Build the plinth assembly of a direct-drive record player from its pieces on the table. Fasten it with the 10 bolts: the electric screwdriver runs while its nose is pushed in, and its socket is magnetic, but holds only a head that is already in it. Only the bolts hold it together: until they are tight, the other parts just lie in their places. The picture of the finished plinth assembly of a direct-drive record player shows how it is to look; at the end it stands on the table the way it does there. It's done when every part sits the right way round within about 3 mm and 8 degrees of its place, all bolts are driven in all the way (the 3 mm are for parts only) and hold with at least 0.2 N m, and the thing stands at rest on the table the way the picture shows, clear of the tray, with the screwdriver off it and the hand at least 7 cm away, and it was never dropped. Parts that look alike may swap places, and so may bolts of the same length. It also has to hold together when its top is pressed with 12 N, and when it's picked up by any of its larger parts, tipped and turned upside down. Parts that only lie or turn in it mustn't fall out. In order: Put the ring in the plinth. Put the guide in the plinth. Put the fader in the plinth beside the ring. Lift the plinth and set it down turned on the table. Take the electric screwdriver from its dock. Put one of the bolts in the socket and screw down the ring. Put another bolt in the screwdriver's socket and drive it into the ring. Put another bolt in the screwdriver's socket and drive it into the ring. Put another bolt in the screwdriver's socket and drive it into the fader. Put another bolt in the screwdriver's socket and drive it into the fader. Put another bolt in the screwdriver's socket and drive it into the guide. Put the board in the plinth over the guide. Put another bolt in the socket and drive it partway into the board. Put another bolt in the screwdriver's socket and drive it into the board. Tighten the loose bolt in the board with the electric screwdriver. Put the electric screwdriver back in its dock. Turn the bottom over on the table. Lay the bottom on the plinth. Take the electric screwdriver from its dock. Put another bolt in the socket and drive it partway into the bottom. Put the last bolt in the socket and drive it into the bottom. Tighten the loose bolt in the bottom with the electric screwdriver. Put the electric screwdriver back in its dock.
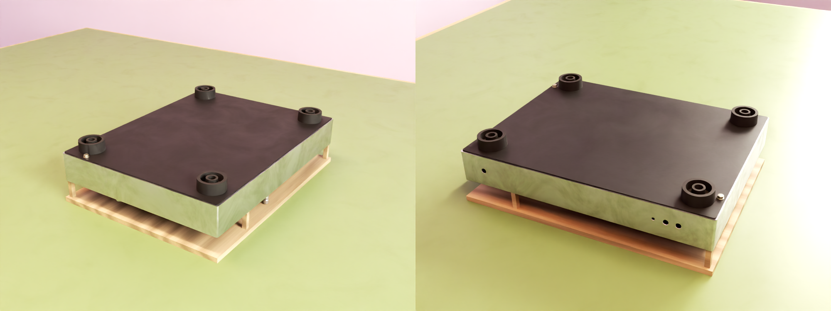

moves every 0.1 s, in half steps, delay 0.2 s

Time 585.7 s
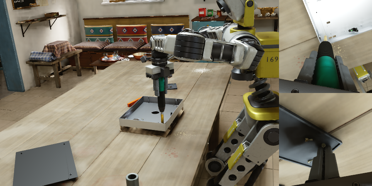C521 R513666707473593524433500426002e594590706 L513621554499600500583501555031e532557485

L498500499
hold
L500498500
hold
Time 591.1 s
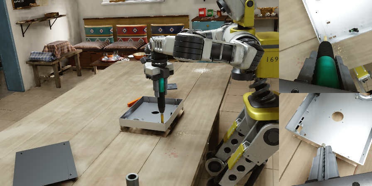C521 R514638629509575435402493479002e574593697 L513622554500600500583500555031e532558486

R498476439477512489500
R497484461484508492500 L501508498
R497492479491506496500
hold
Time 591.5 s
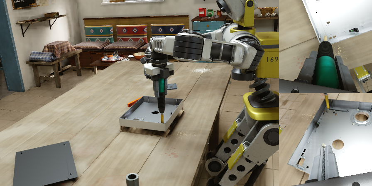C521 R514632613508559420400501491002e571597694 L513622554500600500583500555031e532558486

hold
hold
hold
hold
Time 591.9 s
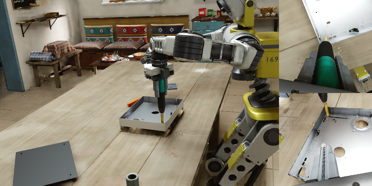C521 R514631611507557418400502493002e571598694 L513622554500600500583500555031e532558485

hold
hold
hold
hold
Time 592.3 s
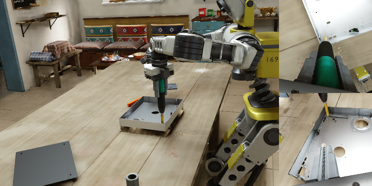C521 R514631611507557418400502493002e571598694 L513622554500600500583500555031e532558485

hold
hold
hold
hold
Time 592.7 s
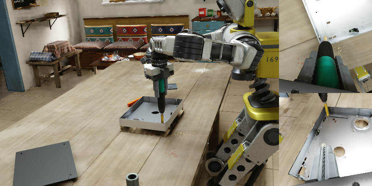C521 R514631611507557418400502493002e571598694 L513623554500600500583500555031e532558485

hold
hold
hold
hold
